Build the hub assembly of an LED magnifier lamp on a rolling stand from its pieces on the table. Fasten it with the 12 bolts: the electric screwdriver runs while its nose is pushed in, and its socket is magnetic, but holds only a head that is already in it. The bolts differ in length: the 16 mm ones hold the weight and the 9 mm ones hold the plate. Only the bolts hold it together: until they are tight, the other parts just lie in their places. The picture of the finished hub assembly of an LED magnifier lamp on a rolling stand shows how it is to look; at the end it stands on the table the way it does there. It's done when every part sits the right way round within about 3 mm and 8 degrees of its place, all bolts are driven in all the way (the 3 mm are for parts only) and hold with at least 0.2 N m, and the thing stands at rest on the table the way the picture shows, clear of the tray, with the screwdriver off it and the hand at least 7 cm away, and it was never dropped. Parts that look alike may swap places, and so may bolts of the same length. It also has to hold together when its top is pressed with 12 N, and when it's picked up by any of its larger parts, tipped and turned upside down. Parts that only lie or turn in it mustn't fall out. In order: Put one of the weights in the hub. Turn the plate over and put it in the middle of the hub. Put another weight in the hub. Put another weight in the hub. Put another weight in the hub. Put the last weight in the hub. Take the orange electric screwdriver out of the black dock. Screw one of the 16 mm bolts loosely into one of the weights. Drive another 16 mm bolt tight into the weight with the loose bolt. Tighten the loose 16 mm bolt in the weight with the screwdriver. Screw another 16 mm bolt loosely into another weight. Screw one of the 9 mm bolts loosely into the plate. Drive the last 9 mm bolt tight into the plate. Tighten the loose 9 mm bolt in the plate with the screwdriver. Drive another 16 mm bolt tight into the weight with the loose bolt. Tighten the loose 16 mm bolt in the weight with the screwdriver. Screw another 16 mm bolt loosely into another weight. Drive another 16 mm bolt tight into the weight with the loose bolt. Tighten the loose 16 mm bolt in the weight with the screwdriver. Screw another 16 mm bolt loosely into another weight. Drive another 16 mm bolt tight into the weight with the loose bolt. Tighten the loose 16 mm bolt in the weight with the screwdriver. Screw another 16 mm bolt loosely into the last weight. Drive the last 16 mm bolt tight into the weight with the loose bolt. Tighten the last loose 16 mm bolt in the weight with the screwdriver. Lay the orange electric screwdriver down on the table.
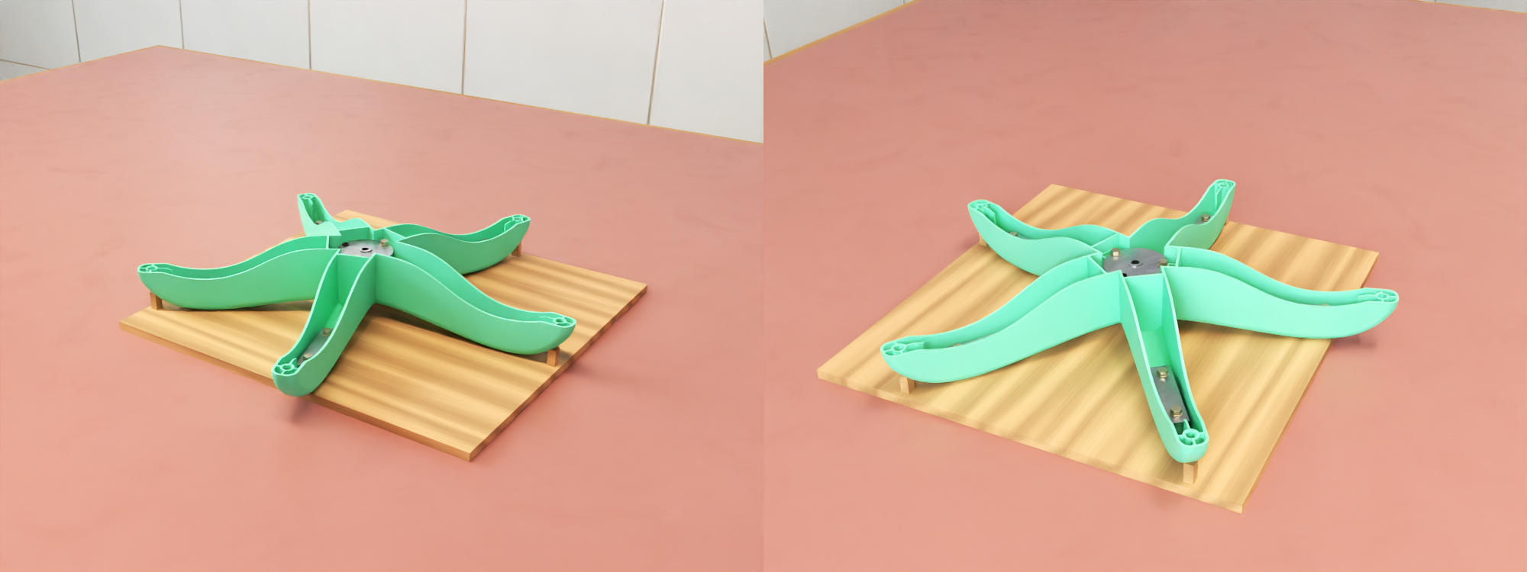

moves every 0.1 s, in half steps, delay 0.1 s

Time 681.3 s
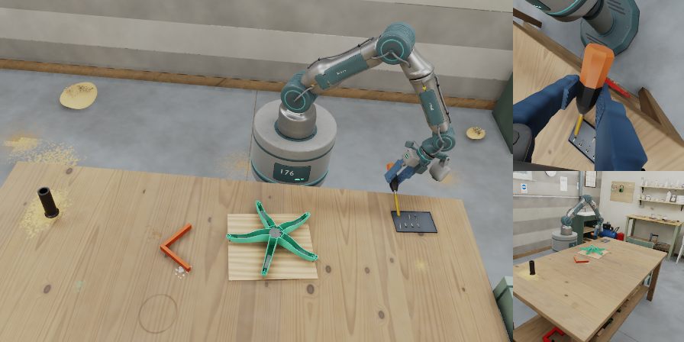C545 R648807557457590501589542516031e619677584

R500504473
R498506480
R498506487
R499504489
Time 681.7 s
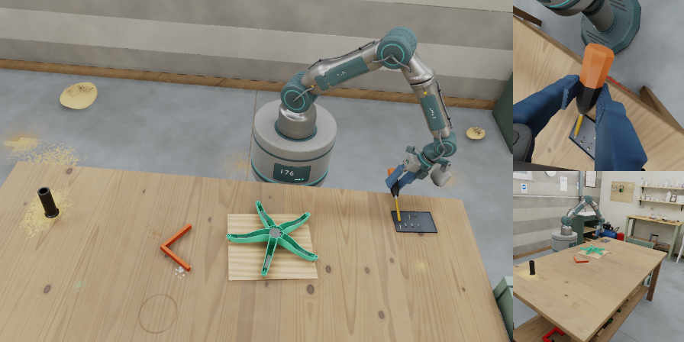C545 R648809552457590501589542516031e620679581

R500502492
R499500496
R499498498
R499498498
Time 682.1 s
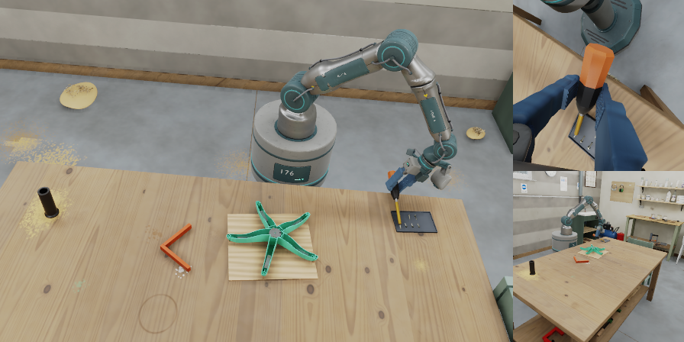C545 R648810550457590501589542516031e620680580

R500498494
R498498491
R498498491
R498498493
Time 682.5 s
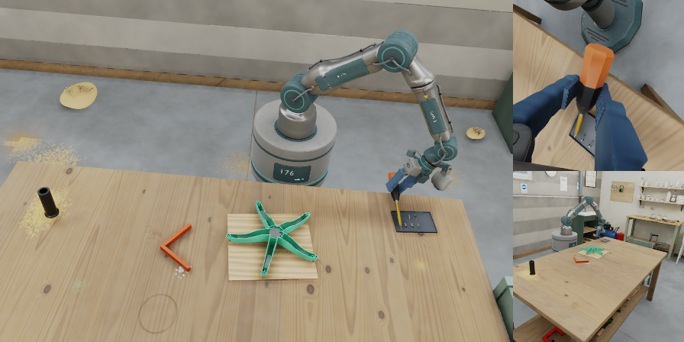C545 R648811549457590501589542516031e621681579

R497496495
R497496495
hold
R499496496
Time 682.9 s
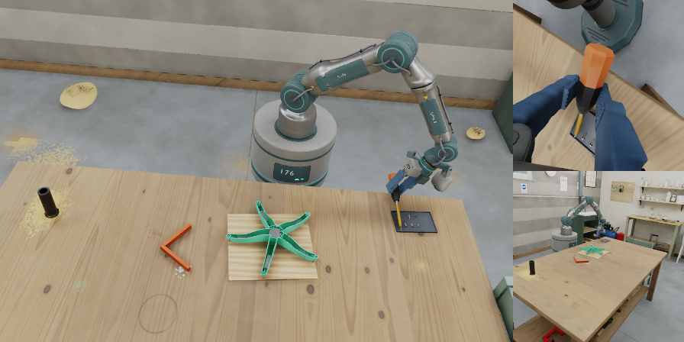C545 R648810547457590501589542516031e620681578

hold
R499496498
R499496502
R498492506
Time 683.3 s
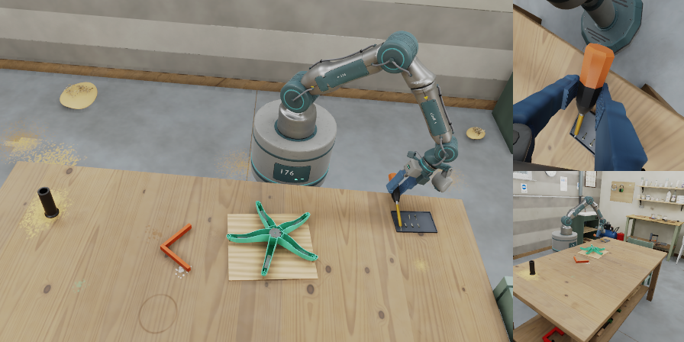C545 R648810547457590501589542516031e620681578

R498488508
R497482510
R499478510
R500478506
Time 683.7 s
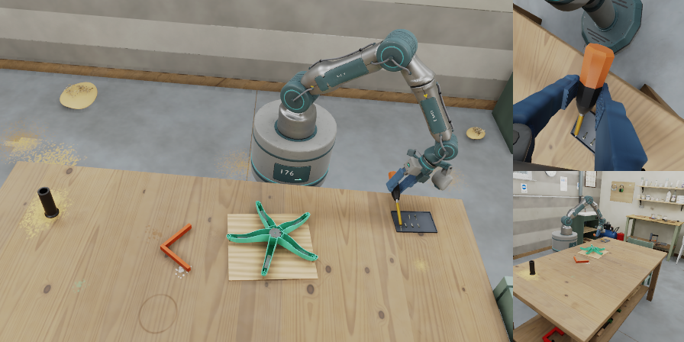C545 R648808548457590501589542516031e620680579

R499484504
hold
hold
hold
R499496502
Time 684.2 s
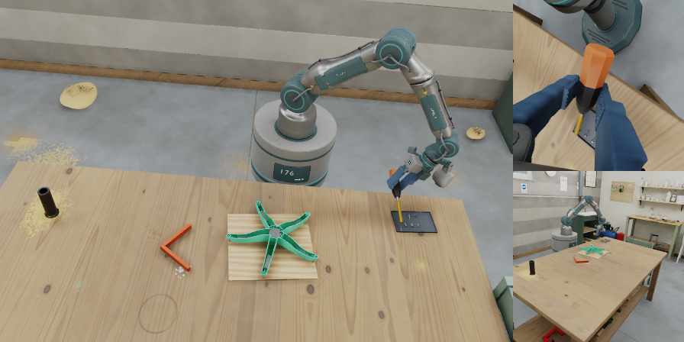C545 R648806549457590501589542516031e619678580

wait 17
R498496506
R499498516500502500500
R500500529
R499500533
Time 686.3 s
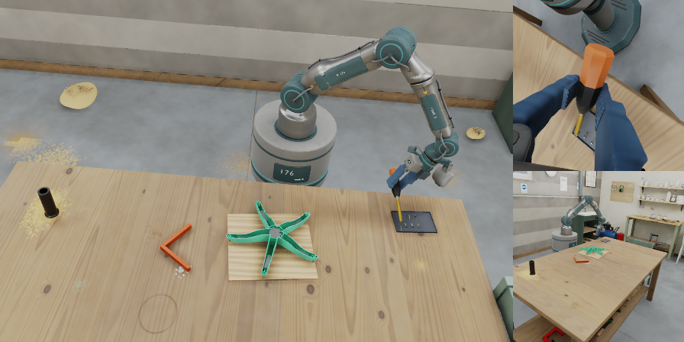C545 R648807551457590502589542515031e619678580

R497498530
R499496518
hold
hold
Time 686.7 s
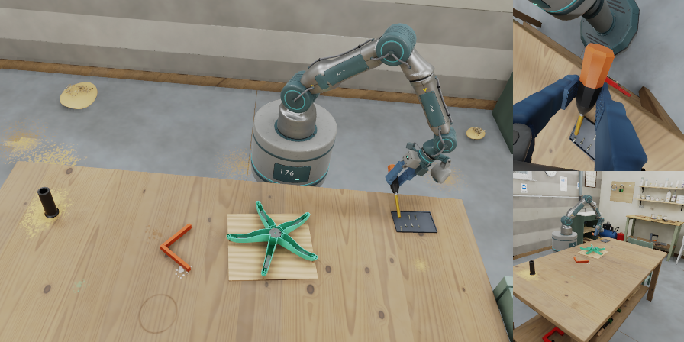C545 R648807556457590502589542515031e619677583

hold
R498496501
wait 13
R498496499
R499496489
R500498477
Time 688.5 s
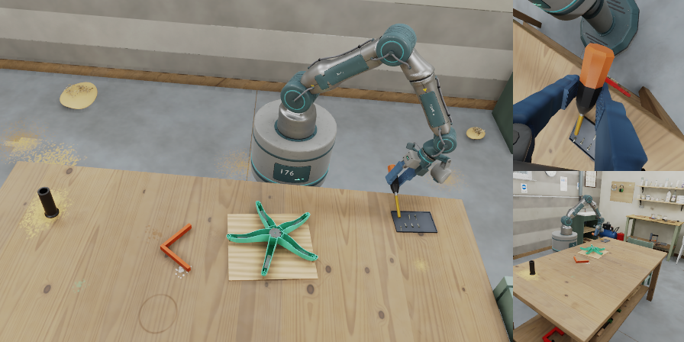C545 R648807555457590502589542516031e619677583

R502504473
R499508477
R499508483
R499504489
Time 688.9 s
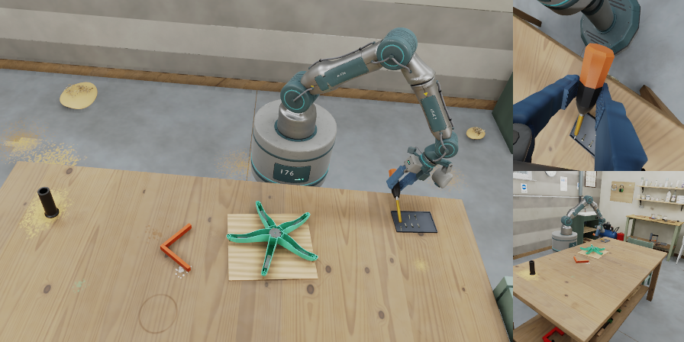C545 R648808551457590502589542515031e620680580

R500502492
R499500496
R497500495
R497498497
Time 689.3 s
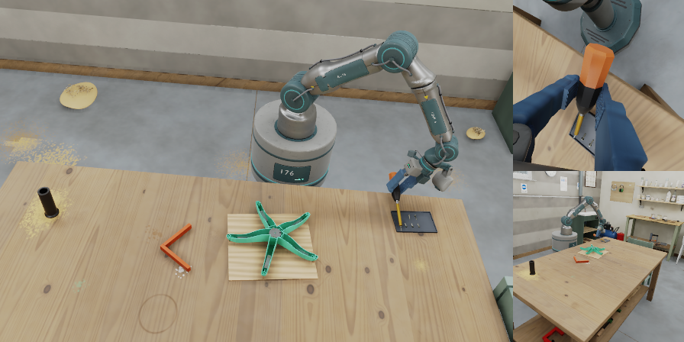C545 R648810548457590502589542516031e621681578

R497498497
hold
R499498498
R499498496
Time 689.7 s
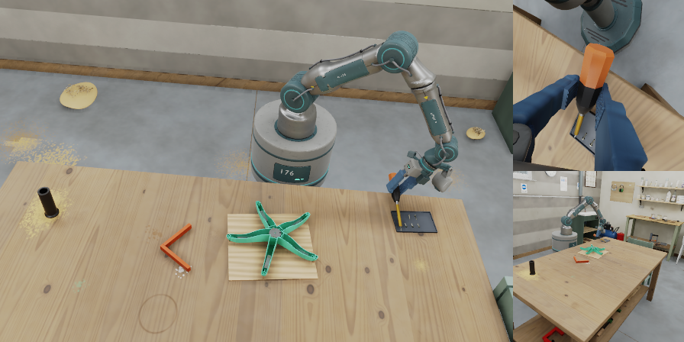C545 R648810547457590501589542515031e621681578

hold
hold
R498496501
R497494503
